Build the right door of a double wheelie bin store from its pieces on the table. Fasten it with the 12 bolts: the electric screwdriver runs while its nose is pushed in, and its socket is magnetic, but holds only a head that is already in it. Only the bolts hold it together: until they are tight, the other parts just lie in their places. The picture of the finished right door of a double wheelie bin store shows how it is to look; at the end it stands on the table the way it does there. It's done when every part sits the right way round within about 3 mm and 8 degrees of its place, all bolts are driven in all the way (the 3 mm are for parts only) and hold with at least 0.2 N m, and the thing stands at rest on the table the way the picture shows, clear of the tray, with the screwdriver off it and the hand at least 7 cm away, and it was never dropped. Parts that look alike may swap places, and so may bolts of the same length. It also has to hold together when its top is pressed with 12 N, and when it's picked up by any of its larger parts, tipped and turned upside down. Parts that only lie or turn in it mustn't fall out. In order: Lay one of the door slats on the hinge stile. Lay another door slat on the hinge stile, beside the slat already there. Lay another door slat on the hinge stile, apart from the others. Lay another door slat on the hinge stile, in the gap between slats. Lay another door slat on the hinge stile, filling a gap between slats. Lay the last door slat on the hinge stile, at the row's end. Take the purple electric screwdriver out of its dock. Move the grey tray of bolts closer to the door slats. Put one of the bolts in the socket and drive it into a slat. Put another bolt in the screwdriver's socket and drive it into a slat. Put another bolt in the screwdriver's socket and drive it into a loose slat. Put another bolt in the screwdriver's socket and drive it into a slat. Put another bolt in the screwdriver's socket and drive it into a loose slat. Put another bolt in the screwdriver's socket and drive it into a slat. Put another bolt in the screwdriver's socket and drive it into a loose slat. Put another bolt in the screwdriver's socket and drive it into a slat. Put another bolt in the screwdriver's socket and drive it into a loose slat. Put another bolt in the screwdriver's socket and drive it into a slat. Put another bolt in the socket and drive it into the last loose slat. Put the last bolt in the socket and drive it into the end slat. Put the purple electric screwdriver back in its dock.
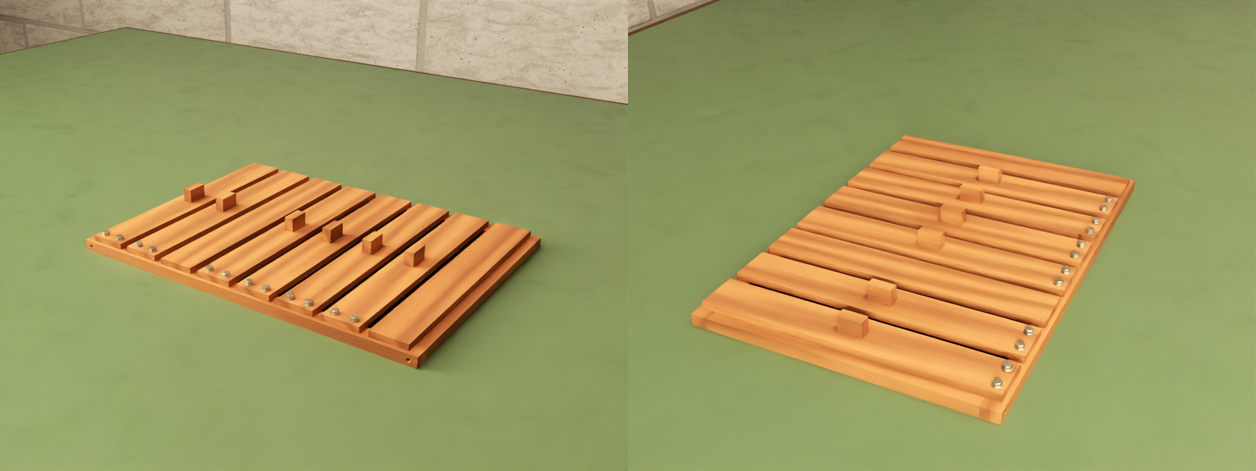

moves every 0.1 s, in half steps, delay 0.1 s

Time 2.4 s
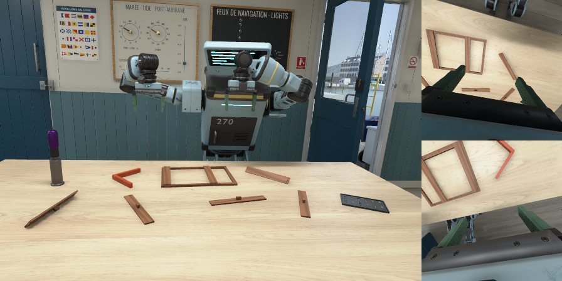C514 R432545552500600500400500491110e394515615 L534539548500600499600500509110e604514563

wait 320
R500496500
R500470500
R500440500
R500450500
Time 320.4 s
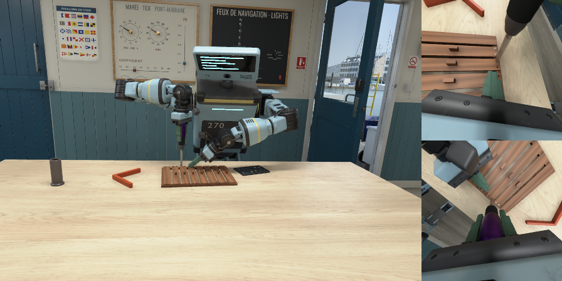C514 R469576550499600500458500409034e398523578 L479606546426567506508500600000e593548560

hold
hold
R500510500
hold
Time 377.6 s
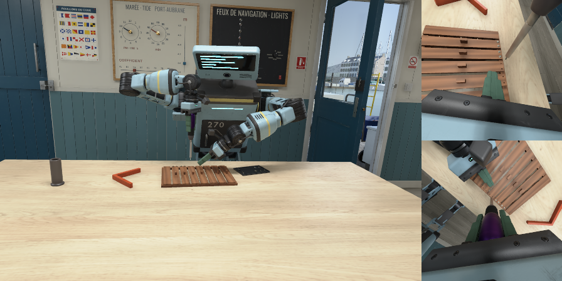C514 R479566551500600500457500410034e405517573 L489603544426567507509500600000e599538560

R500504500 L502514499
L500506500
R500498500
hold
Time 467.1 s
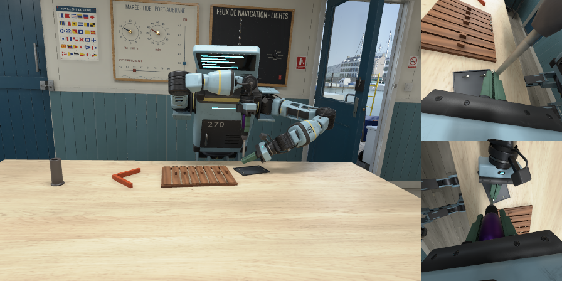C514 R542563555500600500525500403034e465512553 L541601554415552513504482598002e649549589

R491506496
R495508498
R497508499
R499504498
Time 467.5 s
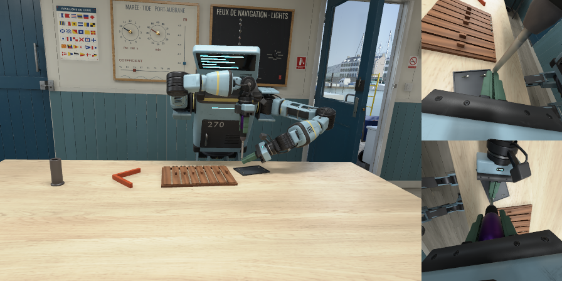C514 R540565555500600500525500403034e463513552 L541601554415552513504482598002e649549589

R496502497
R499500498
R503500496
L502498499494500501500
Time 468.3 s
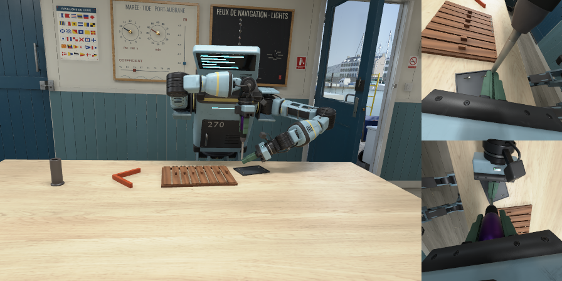C514 R540565554500600500525500403034e463513552 L541600554415552506504495600002e651549591

R501498502
L500498500498500501500
hold
hold
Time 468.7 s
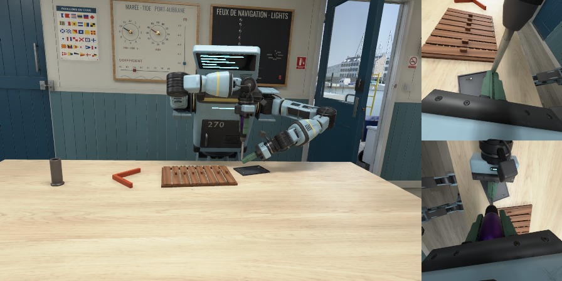C514 R540565554500600500525500403034e463513552 L541600554415552503504500600002e651549592

hold
R500500500
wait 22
L500500500500500500514
L500500500500500500508
hold
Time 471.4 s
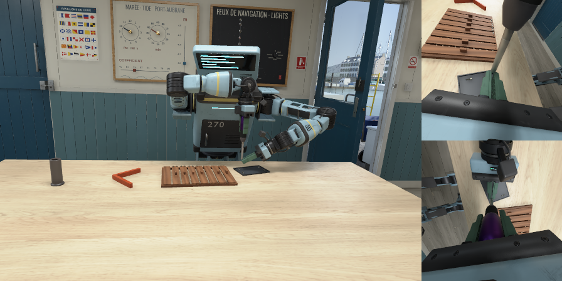C514 R541565554500600500525500403034e463513552 L541600554415552503504500600011e651549592

L513492500
R498498501 L531482500500500500491
R484496499500506500500 L548466498
R463494498500516500500e464490504 L551456495
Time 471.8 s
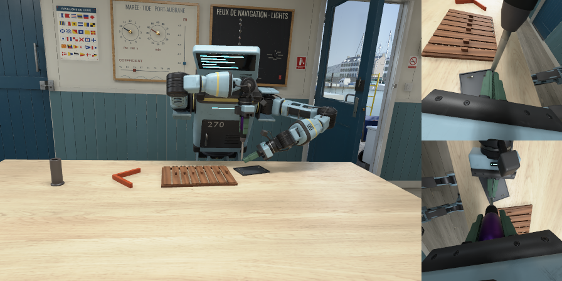C514 R540565554500600500525500403034e463513552 L544599554415552503504500600000e653549594

R439494499500526500500 L505470488500502496500e499476494
R422494501500532500500 L445492485501502493500
R411494497500534500500 L409506483500504491500
R411496497502534499500 L405514485500502491500
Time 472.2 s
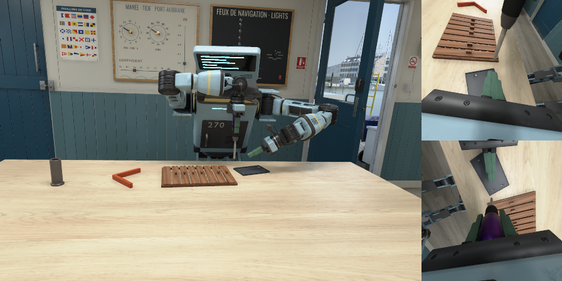C514 R529564554500600499509499400034e452511553 L545593551416554503504500600000e653544593

R417494499500534500500e417496521 L408510486499502489500e422468420
R420494500501534502500 L409508487497502490500
R417494499501534502500 L406508487498502492500
R415496500500534500500e419502534 L405512485500502491500
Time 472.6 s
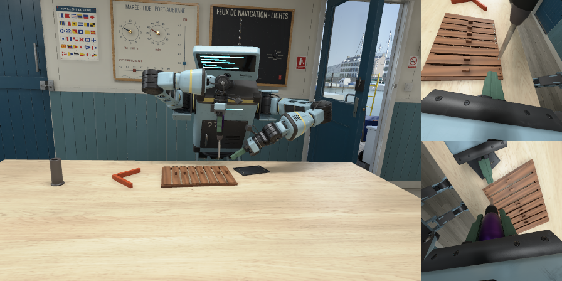C514 R508564554500600500480500402034e429512559 L523595548421561505507501600000e632538573

R421502499500532500500 L405512485499502489500
R429510497500528500500 L409512487497502490500e397474455
R454518498501518502500 L430524490499502494500
R482520500 L454534494
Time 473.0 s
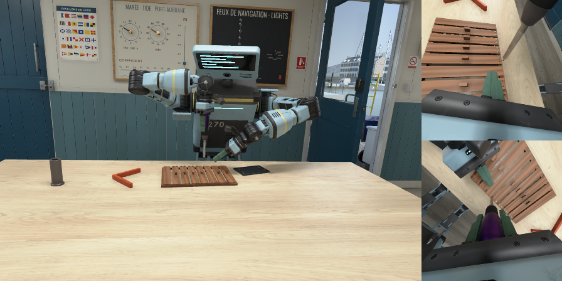C514 R492565553500600499459500409034e415514565 L503598545425566506509501600000e611535563

R500514500 L479538497
R502504499 L495530498
L500522500499500498500
L501512502
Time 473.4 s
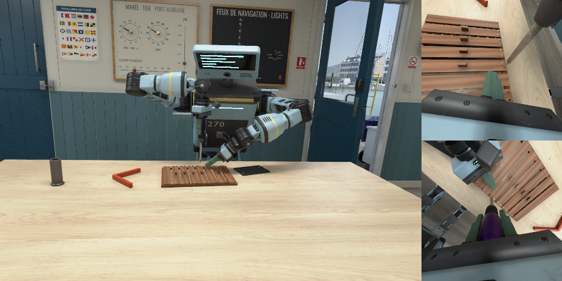C514 R491568553499600500458499409034e415515565 L499605545426567507509500600000e608539562

hold
hold
hold
hold
hold
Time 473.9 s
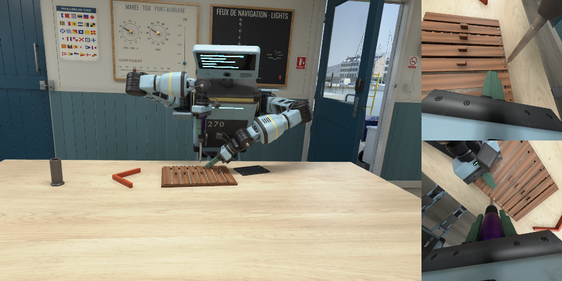C514 R491568553499600500458499409034e415515565 L499606545426567506509501600000e608539562

hold
hold
hold
hold
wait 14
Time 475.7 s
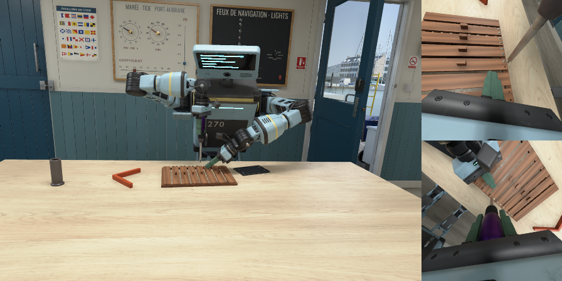C514 R491568553499600500458499409034e415515565 L499606545426567506509501600000e608539562

hold
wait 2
R500504500
R500512500
R501518502
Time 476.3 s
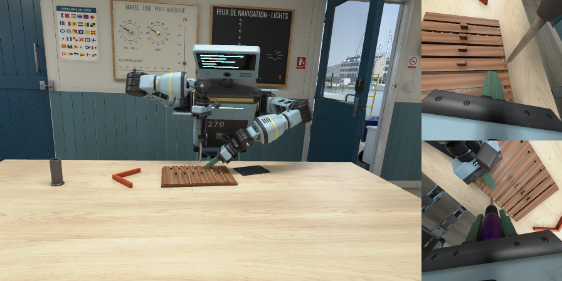C514 R491568553499600500458499409034e415515565 L499606545426567506509501600000e608539562

R503520501
R503518501
R500512500
R500506500
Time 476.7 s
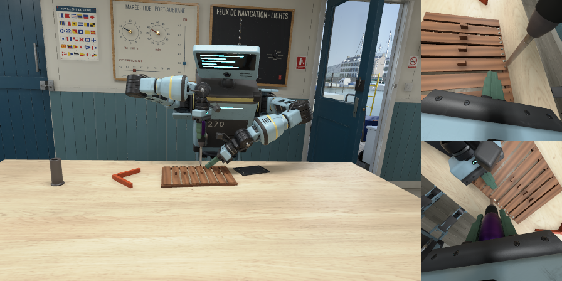C514 R492573553499600500458499409034e415517564 L499606545426567506509501600000e608539562

hold
hold
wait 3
R500504500
R500512500
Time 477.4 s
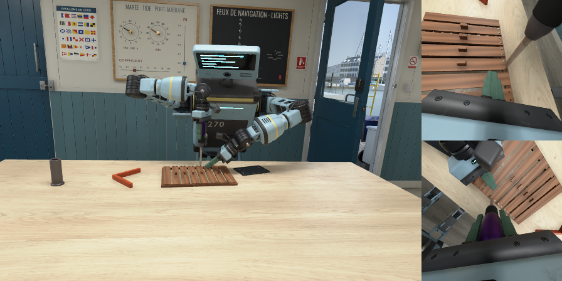C514 R492574553499600500458499409034e415518564 L499606545426567506509501600000e608539562

R500516500
R500514500
R500512500
hold
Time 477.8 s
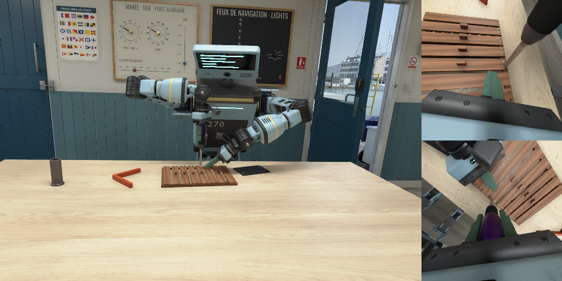C514 R492575553499600499458499409034e416519564 L499606545426567506509501600000e608539562

hold
R500508500501500497500
hold
R500508500
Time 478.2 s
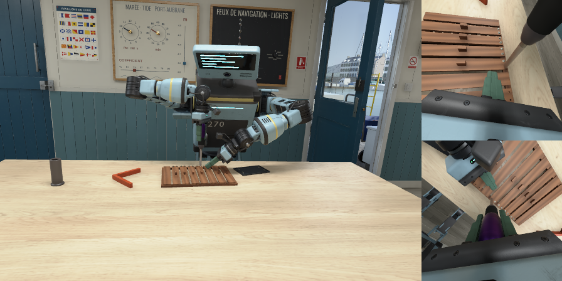C514 R492575553500600499458499409034e415519564 L499606545426567506509501600000e608539562

hold
R500510500
hold
R500508500
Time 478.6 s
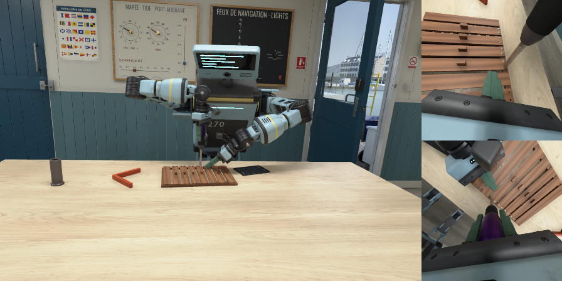C514 R492576553500600499458499409034e415519564 L499606545426567506509501600000e608539562

hold
hold
hold
R500510500
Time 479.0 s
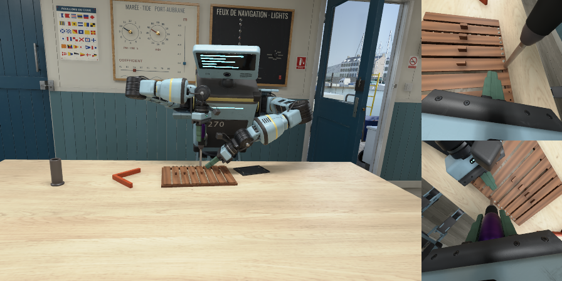C514 R492576553500600499458499409034e415519564 L499606545426567506509501600000e608539562

hold
hold
hold
hold
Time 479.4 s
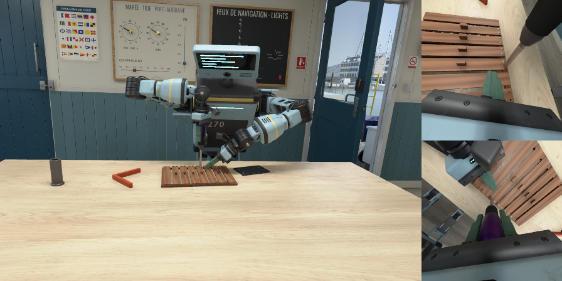C514 R492576553500600499458499409034e415519564 L499606545426567506509501600000e608539562

hold
hold
R500510500
hold
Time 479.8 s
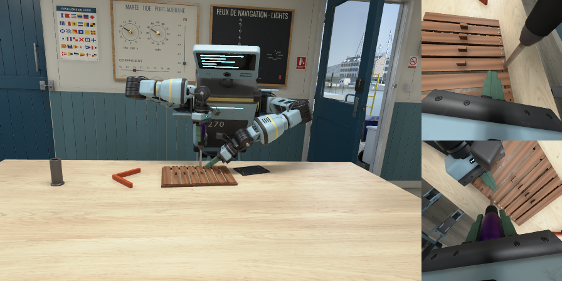C514 R492576553500600499458499409034e415519564 L499606545426567506509501600000e608539562

hold
hold
hold
hold
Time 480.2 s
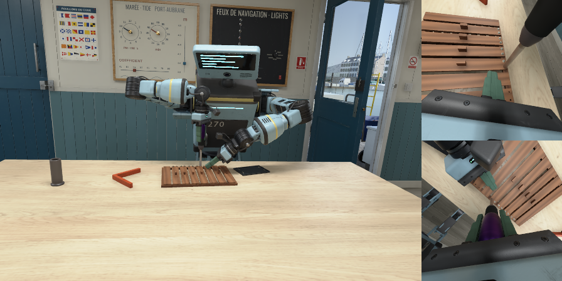C514 R492576553500600499458499409034e415519564 L499606545426567506509501600000e608539562

hold
R500510500
hold
hold
